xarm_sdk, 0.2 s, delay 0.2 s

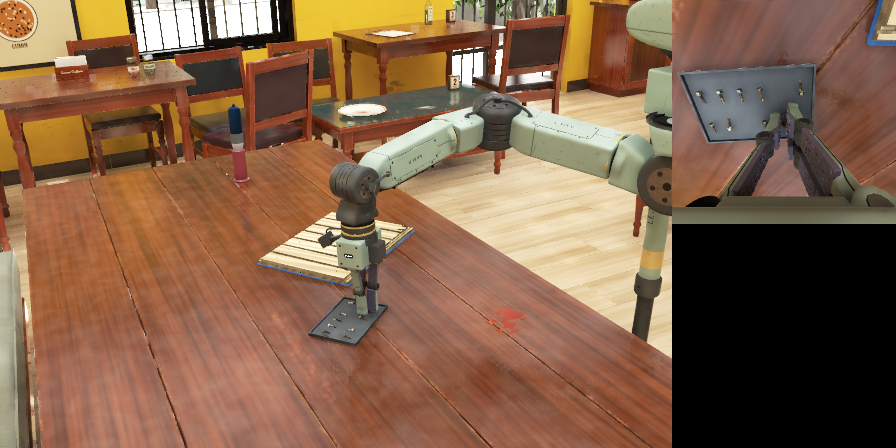R 736 -233 21, -2 4 -100, -81 -59 0, 6. Base. Camera 1226 836 690, -35 -85 -39, -92 40 -5
arm.set_servo_cartesian([735.7, -233.3, 20.7, -179.9, 2.6, -53.9])
arm.set_gripper_position(44)
base.move(0.0, 0.0, 0.0)

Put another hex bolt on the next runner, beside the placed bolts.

arm.set_servo_cartesian([731.5, -238.8, 40.2, -179.7, 2.8, -53.9])
arm.set_gripper_position(0)
base.move(0.0, -0.2, 0.0)
